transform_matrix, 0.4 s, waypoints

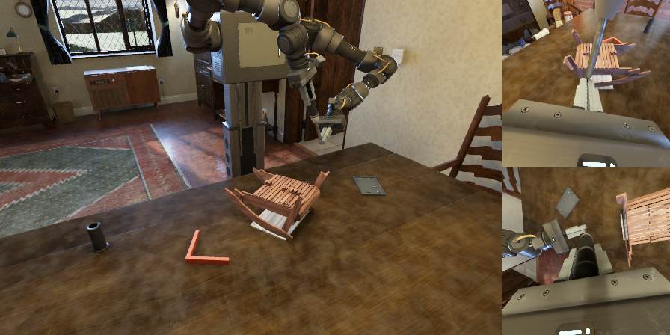R 467 21 403, 5 36 -93, 50 -81 -29, 31. L 469 95 236, 52 -73 -44, -85 -47 -24, 2. Base. Camera 1287 -552 657, -81 34 -47, 40 92 -2
right matrix: 0.862 0.504 0.047 0.467 0.456 -0.814 0.359 0.021 0.220 -0.288 -0.932 0.403; gripper: 0.031
left matrix: 0.032 -0.852 0.523 0.469 -0.504 -0.466 -0.727 0.095 0.863 -0.240 -0.444 0.236; gripper: 0.002
base: 0.000 0.000 0.000

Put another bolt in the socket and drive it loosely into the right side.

right matrix: 0.862 0.504 0.048 0.467 0.456 -0.814 0.361 0.021 0.221 -0.289 -0.931 0.404; gripper: 0.000
left matrix: 0.027 -0.866 0.500 0.469 -0.507 -0.443 -0.740 0.093 0.862 -0.233 -0.450 0.239; gripper: 0.000
